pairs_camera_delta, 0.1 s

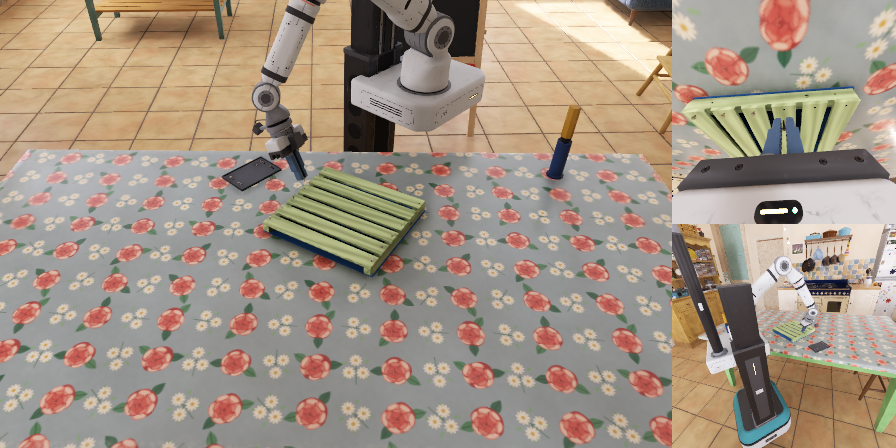R -94 -132 1465, 36 85 39, 52 -53 67, 6. Base. Camera 1672, 0 -77 -64

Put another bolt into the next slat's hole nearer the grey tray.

position x=+1 y=+3 z=+3 rotation rx=+0.5 ry=+0.3 rz=-0.4 grip=-6 | base forward=+0 left=+0 turn_left=+0.0
